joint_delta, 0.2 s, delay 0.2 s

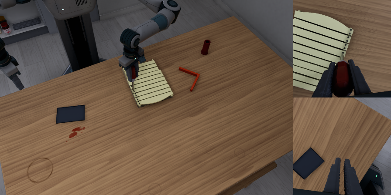R joints 112 70 -109 121 -83 88 -61, 484 -399 217, 0 0 -100, -94 -35 0, 10. L joints 77 28 -74 98 -101 101 87, 621 122 151, 2 1 -100, 35 -94 0, 32. Torso joints 675. Base. Camera 1363 -197 1133, -50 27 -82, 46 89 2

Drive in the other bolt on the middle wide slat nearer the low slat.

R500500500500500500500501 L501495499482497497487468 B500500500
